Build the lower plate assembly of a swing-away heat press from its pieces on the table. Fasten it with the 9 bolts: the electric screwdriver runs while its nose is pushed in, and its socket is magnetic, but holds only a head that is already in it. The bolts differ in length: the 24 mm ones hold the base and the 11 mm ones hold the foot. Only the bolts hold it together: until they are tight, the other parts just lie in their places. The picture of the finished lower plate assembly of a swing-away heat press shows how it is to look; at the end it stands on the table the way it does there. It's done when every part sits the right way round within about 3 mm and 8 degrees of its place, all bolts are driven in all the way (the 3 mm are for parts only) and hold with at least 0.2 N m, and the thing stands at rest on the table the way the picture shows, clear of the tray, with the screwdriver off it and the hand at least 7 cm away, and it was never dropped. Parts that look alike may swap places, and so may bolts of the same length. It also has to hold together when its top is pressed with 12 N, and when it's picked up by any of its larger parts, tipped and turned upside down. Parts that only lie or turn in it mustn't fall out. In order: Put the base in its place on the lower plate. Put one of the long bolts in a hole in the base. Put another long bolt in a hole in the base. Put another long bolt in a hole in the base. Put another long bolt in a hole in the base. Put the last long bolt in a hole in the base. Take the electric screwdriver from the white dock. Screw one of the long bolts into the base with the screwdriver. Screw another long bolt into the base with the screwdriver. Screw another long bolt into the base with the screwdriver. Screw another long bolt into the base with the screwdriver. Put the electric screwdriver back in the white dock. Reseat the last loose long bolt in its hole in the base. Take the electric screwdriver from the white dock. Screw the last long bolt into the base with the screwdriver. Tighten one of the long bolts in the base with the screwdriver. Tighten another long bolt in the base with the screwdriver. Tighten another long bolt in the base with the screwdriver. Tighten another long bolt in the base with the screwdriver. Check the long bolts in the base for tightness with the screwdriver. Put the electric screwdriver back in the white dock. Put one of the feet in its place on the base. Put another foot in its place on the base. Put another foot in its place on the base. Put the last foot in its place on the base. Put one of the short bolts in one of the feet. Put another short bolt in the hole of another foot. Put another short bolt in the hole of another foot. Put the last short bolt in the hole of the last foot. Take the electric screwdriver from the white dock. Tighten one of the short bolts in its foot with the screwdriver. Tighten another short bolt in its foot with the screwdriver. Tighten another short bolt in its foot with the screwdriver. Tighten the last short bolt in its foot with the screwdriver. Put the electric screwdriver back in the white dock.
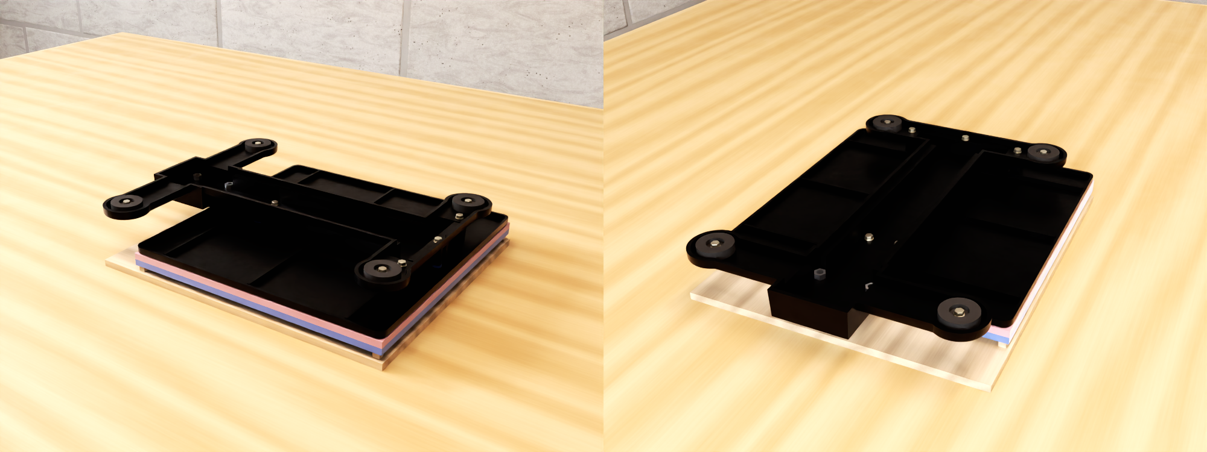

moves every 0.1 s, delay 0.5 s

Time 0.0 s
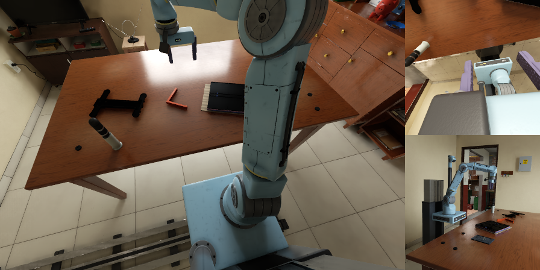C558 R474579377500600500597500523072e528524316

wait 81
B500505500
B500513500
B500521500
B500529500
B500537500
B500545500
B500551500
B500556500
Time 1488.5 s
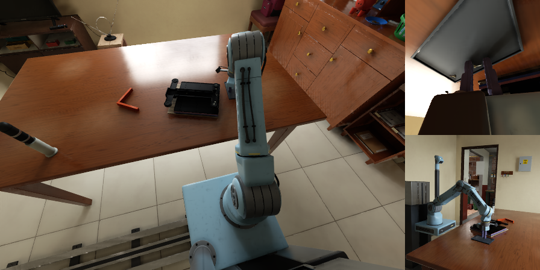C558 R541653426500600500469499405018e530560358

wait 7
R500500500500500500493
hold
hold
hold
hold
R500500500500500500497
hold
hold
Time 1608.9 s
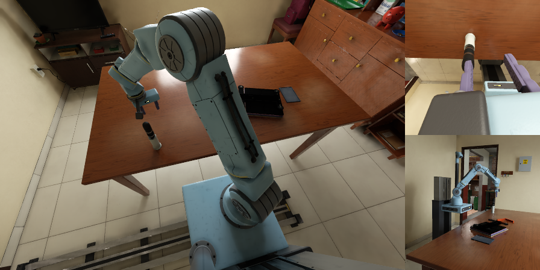C557 R434629354500600502595500533052e493535317

R500501500500500500500
hold
R500500500
hold
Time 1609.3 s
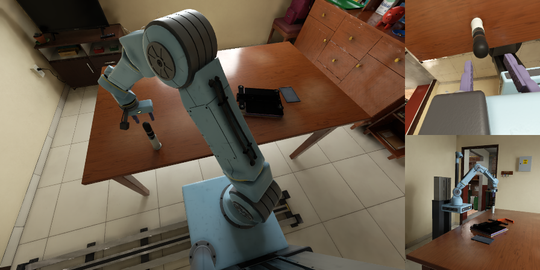C558 R432631349500600499597500523052e490535314

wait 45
R500501500
R500506500500500499500
R500511500
R500517500
R500521500501500500500
R500522500
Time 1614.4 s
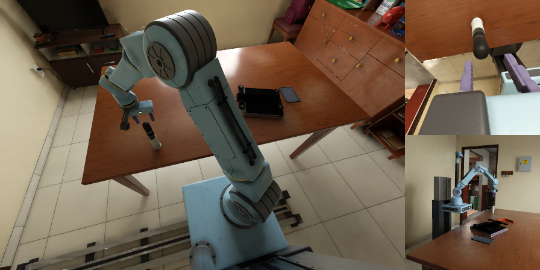C558 R432631349500600499597500523052e490535314

R500522499
R500522500
R499522500
R499518500
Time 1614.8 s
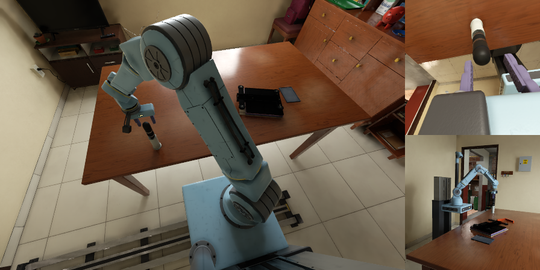C558 R432639349501600500597499523052e487538316

R500511500
R501506500
hold
R500501500
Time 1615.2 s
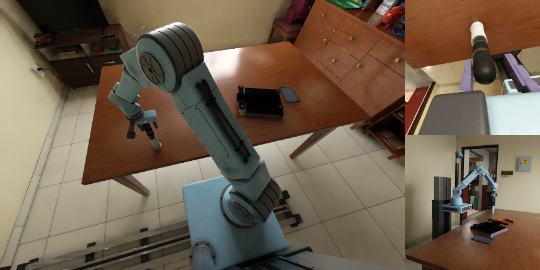C558 R432648349501600500597499523052e484542318

hold
hold
hold
hold
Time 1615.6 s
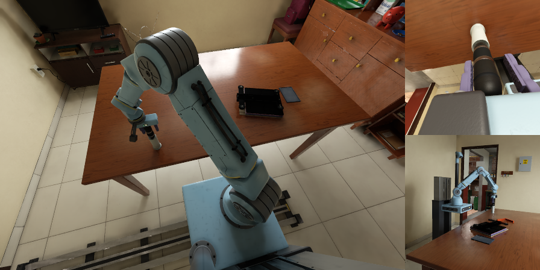C558 R432651349501600500597499523052e482543319

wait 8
R500500500500500500460
R500500500500500500460
R500500500500500500460
R500500500500500500464
hold
hold
hold
hold
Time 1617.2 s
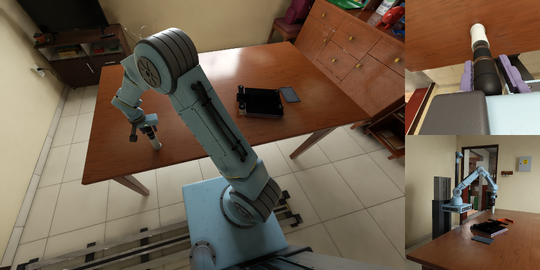C558 R432651349501600500597499523033e482543319

hold
hold
hold
hold
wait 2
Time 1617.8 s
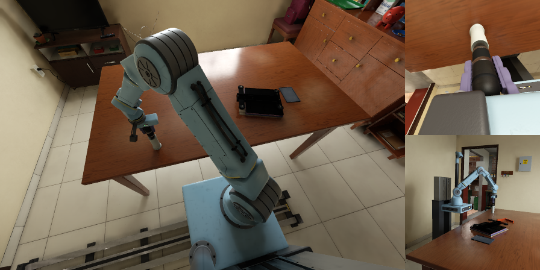C558 R432651349502600500597498523033e482543319

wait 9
R499496500
R499489500e507495501
R500478500500500500500
R501469500
R500465500
R500464501
R500464501
R500464500
R506468505
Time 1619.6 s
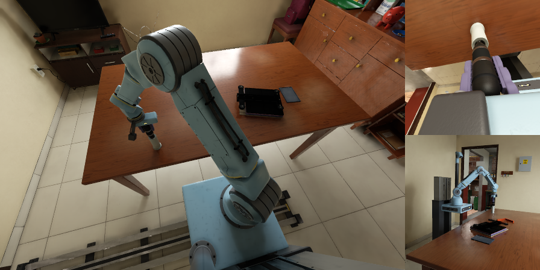C558 R432643349501600500597499523033e486540318

R516472514
R527484525
R535496532
R538505535
